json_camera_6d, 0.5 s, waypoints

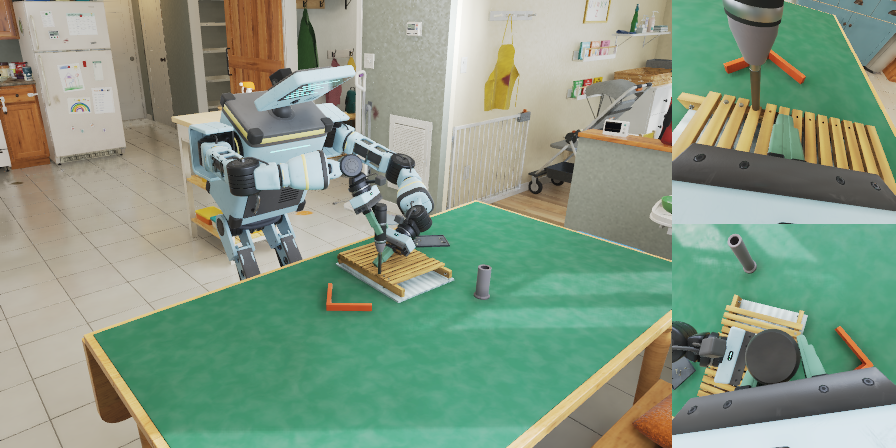R 136 12 1582, 47 88 11, -45 34 -83, 36. L 132 123 1682, -68 68 -26, -59 -30 75, 0. Base. Camera 804, 0 -93 -37
{"right": {"position": [0.136, 0.012, 1.582], "rotation": [0.763, -0.339, -0.550, -0.446, 0.340, -0.828], "gripper": 0.036}, "left": {"position": [0.132, 0.123, 1.682], "rotation": [-0.433, -0.671, -0.602, -0.587, -0.298, 0.753], "gripper": 0.000}, "base": [0.000, 0.000, 0.000]}

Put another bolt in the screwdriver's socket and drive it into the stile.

{"right": {"position": [0.137, 0.020, 1.584], "rotation": [0.766, -0.332, -0.550, -0.447, 0.339, -0.828], "gripper": 0.026}, "left": {"position": [0.133, 0.125, 1.682], "rotation": [-0.433, -0.670, -0.603, -0.587, -0.298, 0.753], "gripper": 0.000}, "base": [0.000, 0.000, 0.000]}
